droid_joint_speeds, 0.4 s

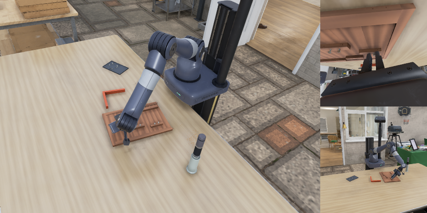R joints -26 70 61 -34 79 -52, 547 100 797, -11 -66 -74, 99 0 -15, 13. Torso joints 500. Base. Camera 844 817 1641, -44 -59 -68, -84 54 8

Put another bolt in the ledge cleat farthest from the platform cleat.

[0.00, -0.01, 0.01, 0.00, 0.00, 0.00, 0.88, 0.000, 0.000, 0.000, 0.000]
